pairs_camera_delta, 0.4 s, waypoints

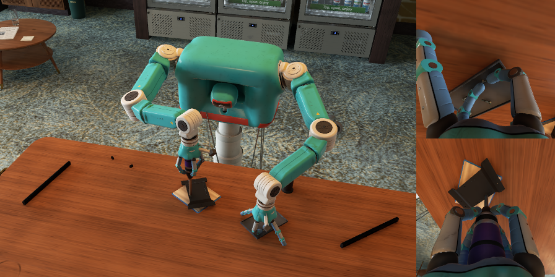R -64 115 1561, 0 81 58, -93 22 -31, 27, tips 0 -18 123, 20 0 122, 0 22 122, -20 0 122. L 193 328 1519, -1 81 59, -73 40 -56, 10, tips 0 12 111, 96 0 108, 0 -12 111, -96 0 108. Base. Camera 1156, 1 -81 -58

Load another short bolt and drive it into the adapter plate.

R: position x=+0 y=-1 z=-1 grip=-15 thumb thumb_x=-1 thumb_y=+23 thumb_z=-15 index index_x=-36 index_y=+9 index_z=-28 middle middle_x=-3 middle_y=-41 middle_z=-34 ring ring_x=+39 ring_y=+9 ring_z=-33 | L: position x=+0 y=+5 z=+4 grip=-1 thumb thumb_x=+0 thumb_y=+0 thumb_z=+0 index index_x=-1 index_y=+0 index_z=+0 middle middle_x=+0 middle_y=+0 middle_z=+0 ring ring_x=+0 ring_y=+0 ring_z=+1 | base forward=+0 left=+0 turn_left=+0.0
